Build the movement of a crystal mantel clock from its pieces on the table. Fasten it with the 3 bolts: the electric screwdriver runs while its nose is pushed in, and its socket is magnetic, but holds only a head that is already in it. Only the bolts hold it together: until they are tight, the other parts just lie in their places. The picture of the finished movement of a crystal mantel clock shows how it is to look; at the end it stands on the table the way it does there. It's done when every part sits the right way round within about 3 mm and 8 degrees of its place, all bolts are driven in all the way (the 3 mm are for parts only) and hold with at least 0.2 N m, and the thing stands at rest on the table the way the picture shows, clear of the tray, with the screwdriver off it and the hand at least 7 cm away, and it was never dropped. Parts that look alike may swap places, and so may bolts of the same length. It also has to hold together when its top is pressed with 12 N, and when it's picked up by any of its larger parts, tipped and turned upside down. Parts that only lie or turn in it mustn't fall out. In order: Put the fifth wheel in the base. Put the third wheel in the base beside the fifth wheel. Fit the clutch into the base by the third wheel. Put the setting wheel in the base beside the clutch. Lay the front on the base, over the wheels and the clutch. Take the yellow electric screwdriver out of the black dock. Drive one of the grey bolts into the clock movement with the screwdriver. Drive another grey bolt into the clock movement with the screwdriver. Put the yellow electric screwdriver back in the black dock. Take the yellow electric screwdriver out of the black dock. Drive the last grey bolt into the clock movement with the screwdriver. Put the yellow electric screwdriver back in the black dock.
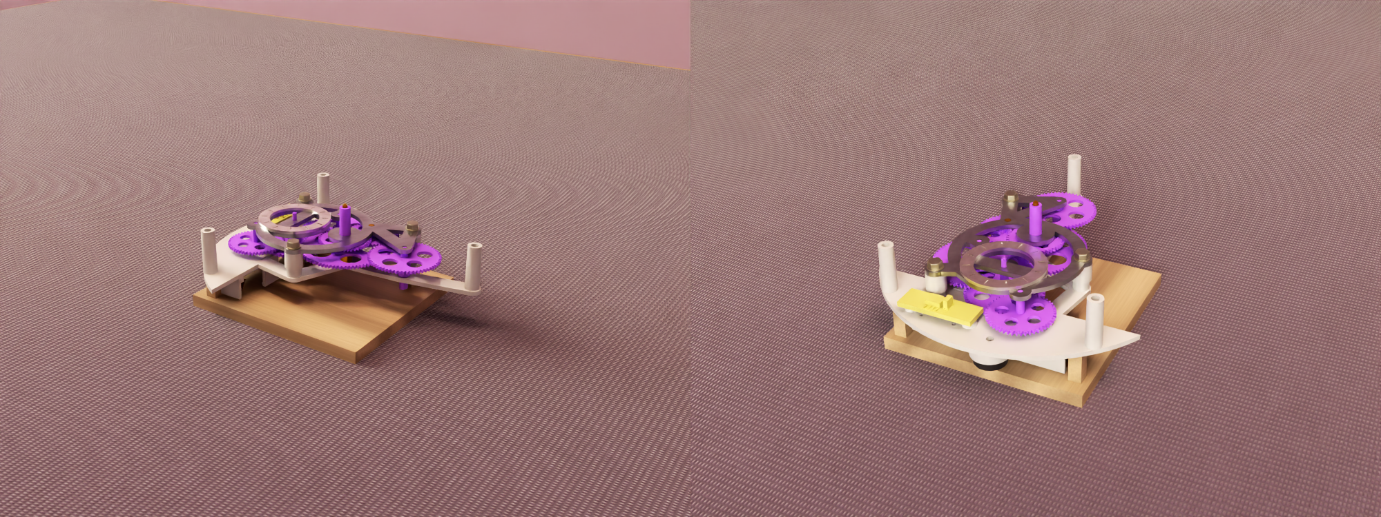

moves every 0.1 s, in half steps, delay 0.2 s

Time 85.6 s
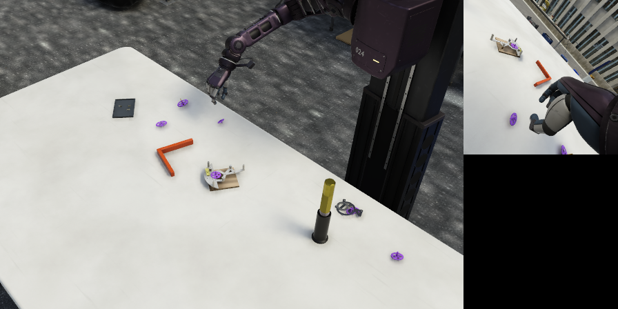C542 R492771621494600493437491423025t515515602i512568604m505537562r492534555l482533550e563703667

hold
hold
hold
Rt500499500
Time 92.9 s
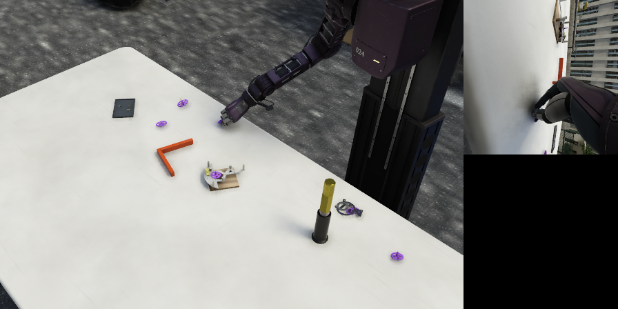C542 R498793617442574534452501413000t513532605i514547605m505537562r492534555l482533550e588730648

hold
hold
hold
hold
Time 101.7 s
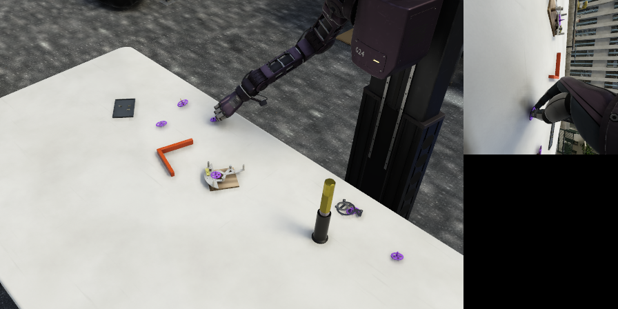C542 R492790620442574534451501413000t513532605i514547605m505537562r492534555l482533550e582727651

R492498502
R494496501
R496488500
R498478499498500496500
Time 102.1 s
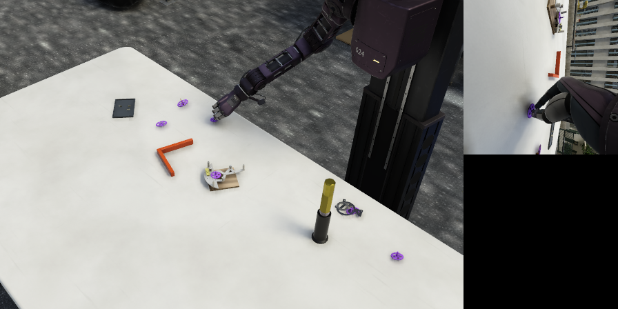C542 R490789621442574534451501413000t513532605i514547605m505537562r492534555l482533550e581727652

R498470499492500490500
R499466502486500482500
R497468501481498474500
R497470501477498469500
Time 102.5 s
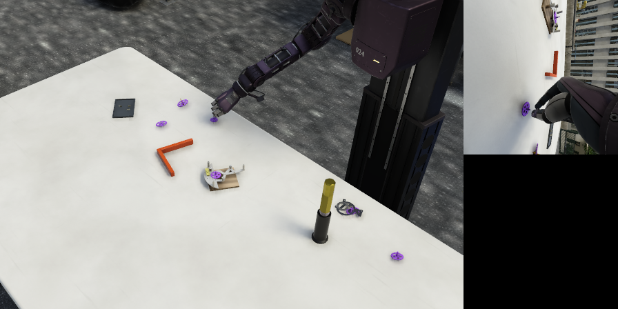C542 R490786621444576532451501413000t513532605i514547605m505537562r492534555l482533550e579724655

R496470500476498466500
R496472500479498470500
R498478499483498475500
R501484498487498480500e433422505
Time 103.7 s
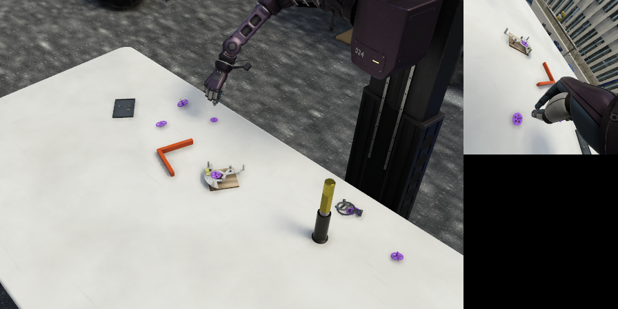C542 R489773622489599497452492413000t513532605i514547605m505537562r492534555l482533550e551692667

hold
hold
hold
hold
hold
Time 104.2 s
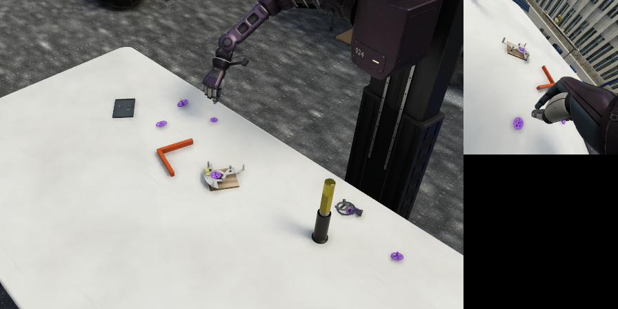C542 R489772622495600492452491413000t513532605i514547605m505537562r492534555l482533550e551693667

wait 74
Ri500501500
Rt499495501i499507502
Rt499483502i498520502
Rt500468501i499533500
Rt501464498i500534497
Rt501472496i501524496
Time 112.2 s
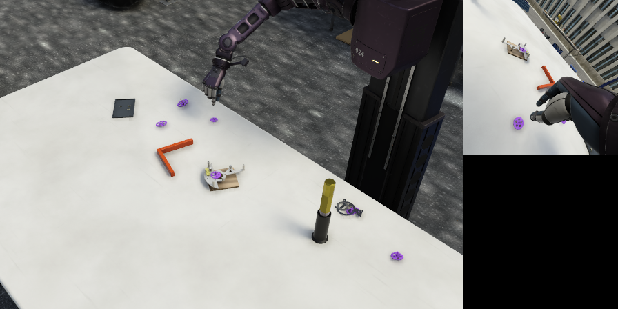C542 R489772622495600492452491413013t512523606i512559608m505537562r492534555l482533550e551693667

hold
Rt500494498
hold
hold
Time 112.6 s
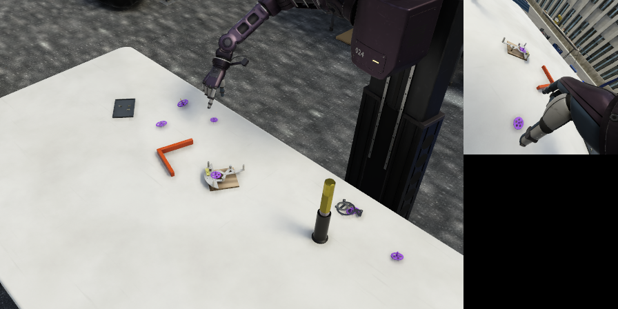C542 R489772622495600492452491413060t513490604i513588604m505537562r492534555l482533550e551693667

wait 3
Rt500508500i500492500
Rt500514496i500489497
Rt500516489i500486491
Rt500513487i500488487
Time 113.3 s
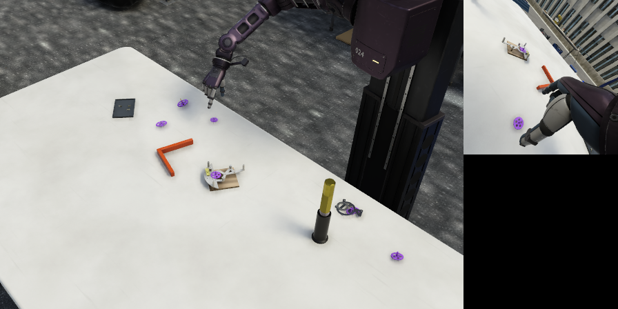C542 R489772622495600492452491413054t513494604i513584605m505537562r492534555l482533550e551693667

Rt500511490i500490490
Rt501511496i501490495
Rt501510499i501490499
Rt501511500i501488500
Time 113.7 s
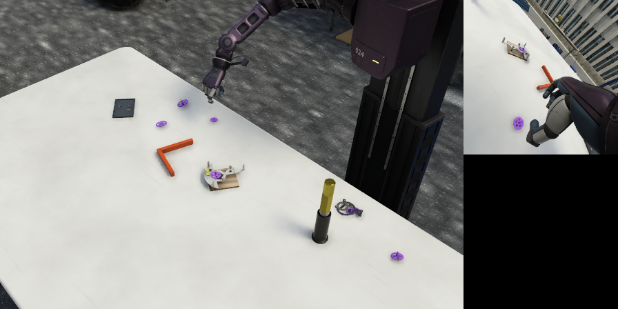C542 R489772622495600492452491413028t513512591i513568592m505537562r492534555l482533550e551693667

Ri501488500
Ri501495500
Rt501503500i501495500
Rt500505500
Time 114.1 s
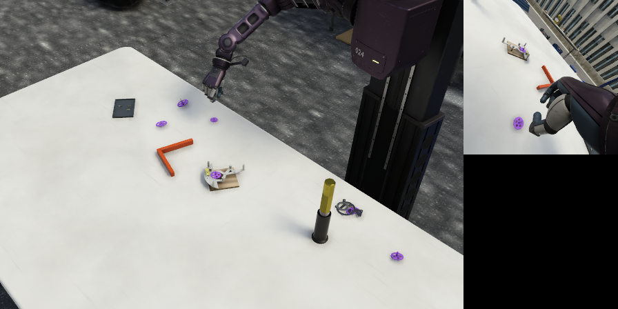C542 R489772622495600492452491413009t514523591i515554592m505537562r492534555l482533550e551693667

Rt500499499i501494498m500500499
Rt500508495i502487493m500500497r500500498l500500498
Rt502516490i504482488l501500498
Rt502517491m500500497r500500498
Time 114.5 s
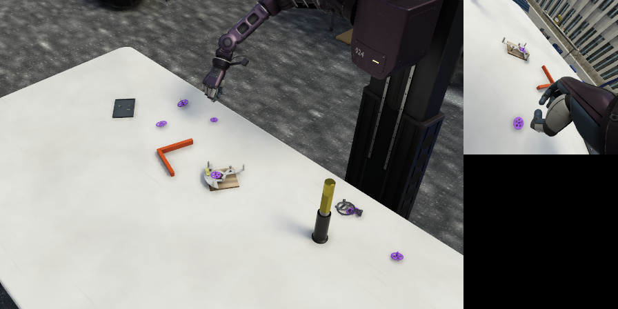C542 R489772622495600492452491413004t514526590i516549591m505537562r492534555l482533550e551693667

Rt502510495i501494497m500500497r500500498l501501498
Rt499497503i498508505m500500502r500500502l500500502
Rt499496503m500500502r500500502l500500501
Rt500496503r500499502l500499502
Rm500500502r500500501l500500501
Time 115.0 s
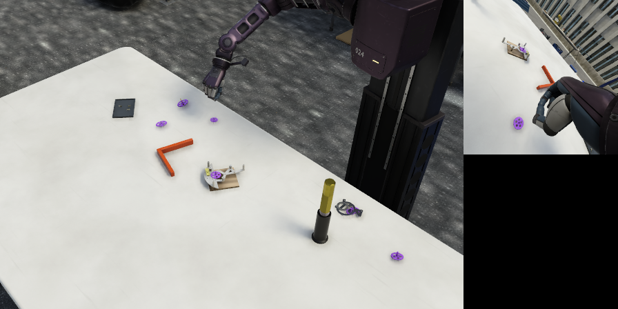C542 R489772622495600492452491413000t515533587i517542588m506537558r492534553l483534547e551693667

hold
Rl500500501
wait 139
R496508500500502500500
R489520503501506498500
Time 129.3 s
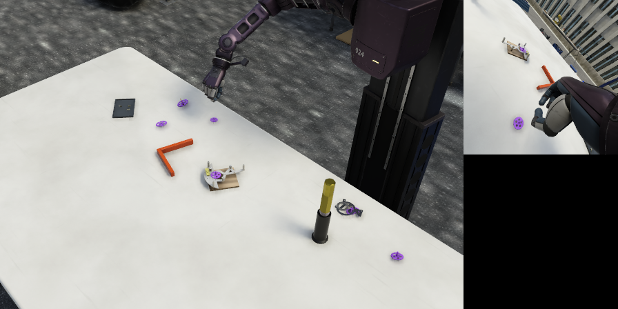C542 R489772622495600492452491413001t515529590i515550592m506536562r492534555l482533550e551693667

R482532506501508498500
R479538508501510498500
R481540507501508498500
R488538504501506498500
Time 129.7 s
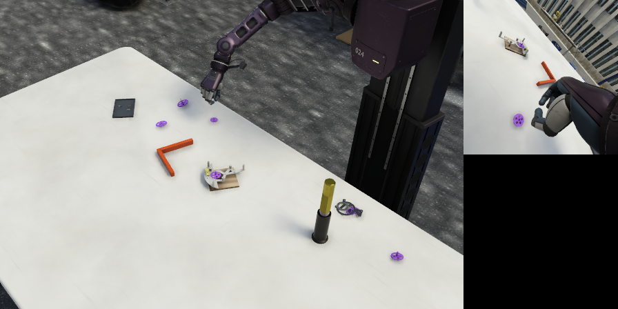C542 R487776623496600493448491415001t515529590i515550592m506536562r492534555l482533550e551697665

R494536501
R500532500
R501528498
R501522498
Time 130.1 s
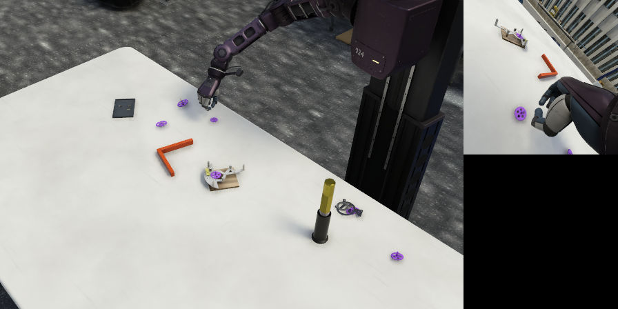C542 R484784624496600493445492417001t515529590i515550592m506536562r492534555l482533550e551705660

R501512498
R501506498
R501500498500502500500
hold
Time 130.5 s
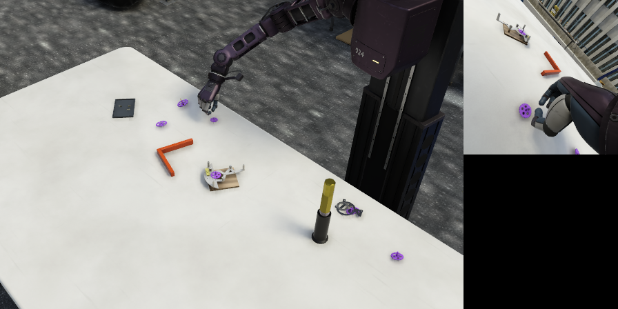C542 R485788624496600493445492417001t515529590i515550592m506536562r492534555l482533550e551709657

hold
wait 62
R501500498
R508510495
R512522491
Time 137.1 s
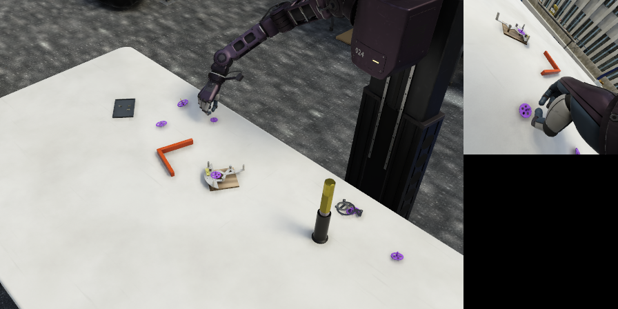C542 R485788624496600493445492417001t515529590i515550592m506536562r492534555l482533550e551709657

R514528490
R510526492
R505522496
R504516498
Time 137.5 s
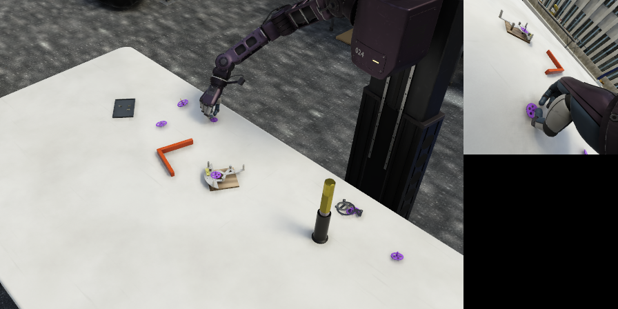C542 R486792623496600493445492417001t515529590i515550592m506536562r492534555l482533550e552712656

R501508498
hold
R501500498
hold
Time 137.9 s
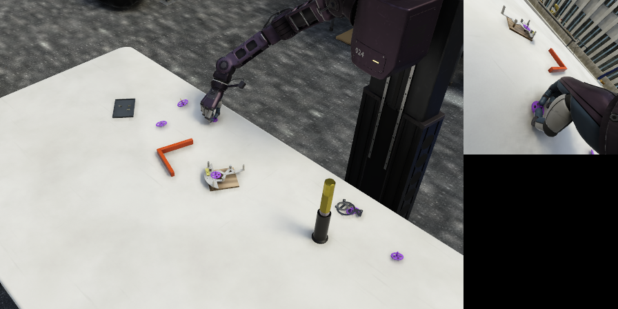C542 R487795622496600493445492417001t515529590i515550592m506536562r492534555l482533550e552714653

hold
hold
hold
Rt499500500
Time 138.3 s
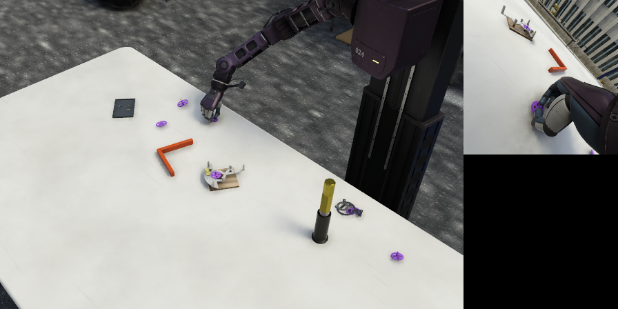C542 R487795622496600493445492417001t515529590i515550592m506536562r492534555l482533550e552714653

Rt500505500i501495500
hold
Ri501495500
Rt500499500i500499499
Rt500501498i500497498m500500499r500500499l500500499
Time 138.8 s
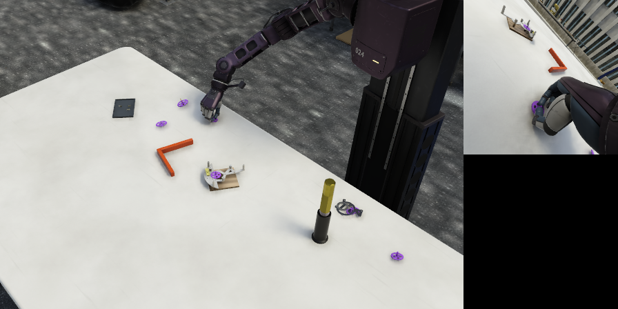C542 R487795623496600493445492417000t515532590i516546592m506536562r492534555l482533550e552714653

Rt501504497i501496497m500500497r500500497l500500498
Rl501500498
Rm500500497l501500498
Rm500500497r500500498l501500498
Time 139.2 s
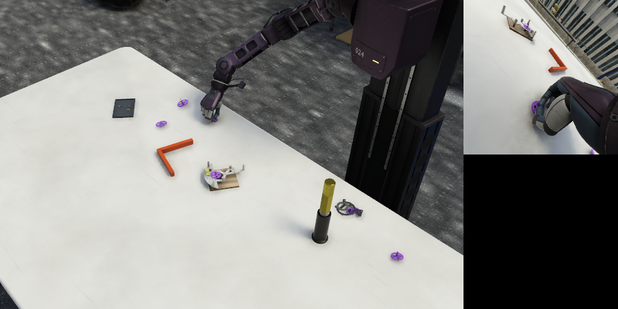C542 R487795623496600493445492417000t515532590i516545591m506537561r492534554l482533549e552714653

Rr500500498l500500498
Rm500500497r500500498l500500498
Rr500500498l500500498
Rm500500498r500500498
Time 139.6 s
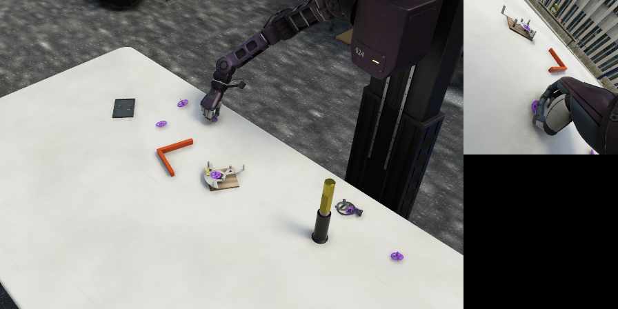C542 R487795622496600493445492417000t515533589i517545591m506537557r492534551l483533546e552714653

Rm500500498r500500498l500501498
Rr500501498
Rm500501498
Rl500501499
Rr499501499
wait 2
Rr500501499
hold
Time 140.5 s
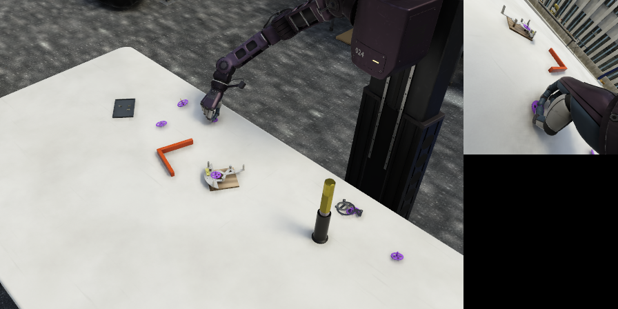C542 R487795622496600493445492417000t515533589i517545591m506538552r491536547l482535543e552714653

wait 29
Ri500497499
hold
hold
Rt501504498i500496498
hold
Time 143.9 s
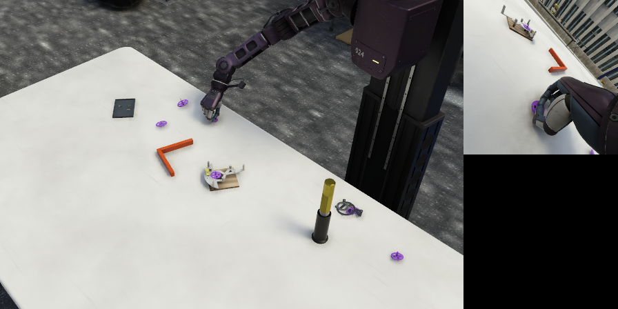C542 R487795622496600493445492417000t515533589i516545591m506538552r492536547l482535543e552714653

hold
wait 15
R501496498
R501486498
R500474496e497474517
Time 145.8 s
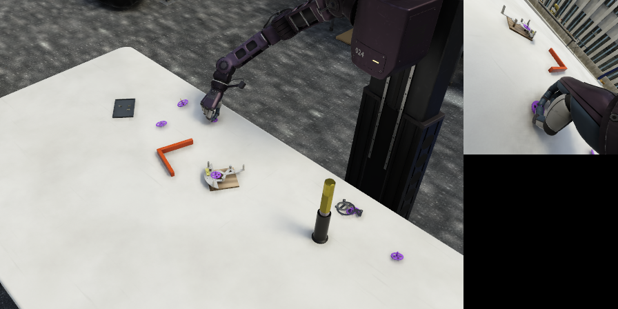C542 R487795622496600493445492417000t515533589i516545591m506538552r492536547l482535543e552714653

R498464487502502501500
R495462474
R492466453500506500500
R486472435501508498500
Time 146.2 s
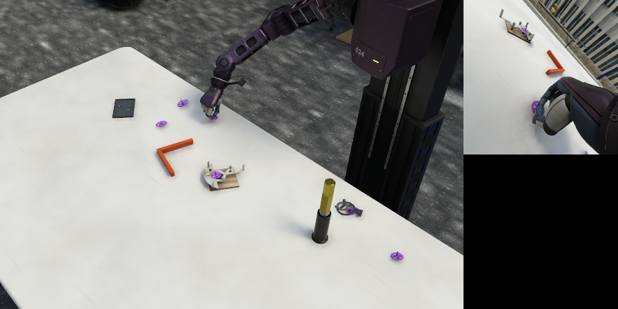C542 R487791622496600494444493417000t515533589i516545591m506538552r492536547l482535543e551710656

R482480423501508498500
R481484417501508498500
R482488418500508500500
R484488419500510500500
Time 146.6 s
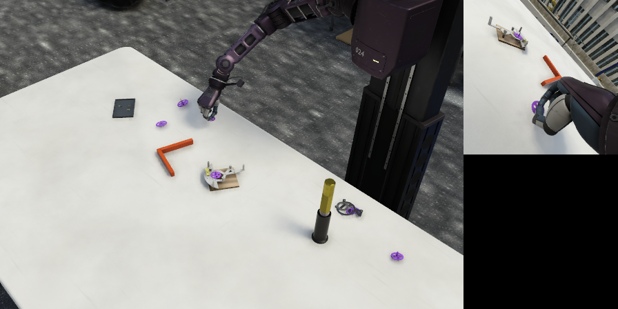C542 R484786611496600495441494420000t515533589i516545591m506538552r492536547l482535543e546705656

R485488418501510498500
R486486416501510498500
R490486418503508499500t501504499
R494488419502508501500
